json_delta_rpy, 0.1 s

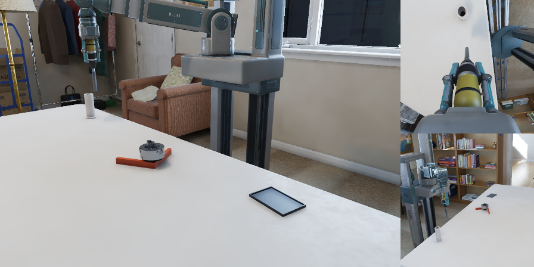R 463 -325 279, -1 2 -100, -97 26 1, 34. Base. Camera 1104 983 405, -66 -68 -31, -72 69 0

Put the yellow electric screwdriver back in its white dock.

{"arm": {"position": {"x": -4.7, "y": -20.7, "z": 0.9}, "rotation": {"roll": -0.3, "pitch": 0.3, "yaw": -2.7}, "grip": 0.21}}
